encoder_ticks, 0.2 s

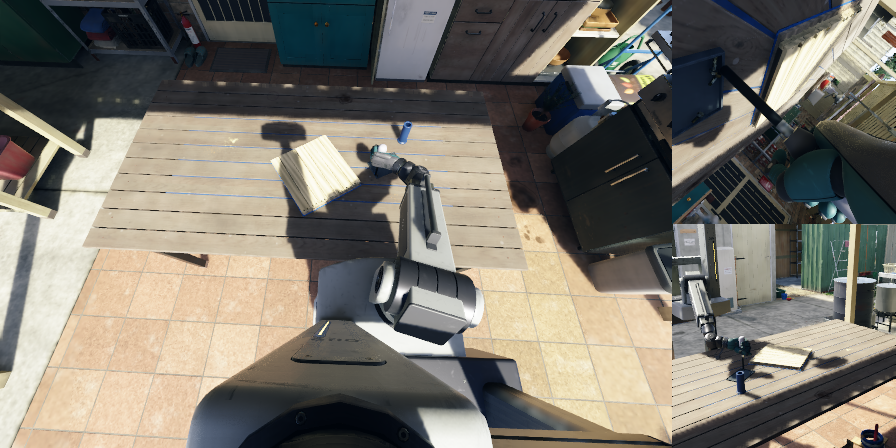R joints 15 60 35 97 -60 144, 660 23 128, 99 16 -5, -16 97 -18, 0, tips 35 65 102, 18 32 74, 5 29 74, -8 26 68, -20 28 68. Torso joints 690. Base. Camera 10 173 884, 36 1 -93, 3 -100 0
2215,2733,35,3155,1362,3685,0,35,65,102,18,32,74,5,29,74,-8,26,68,-20,28,68,690,0,0,2048

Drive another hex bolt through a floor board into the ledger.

2213,2736,37,3152,1365,3691,0,34,68,101,20,32,74,5,29,74,-9,28,55,-19,29,49,690,0,0,2048
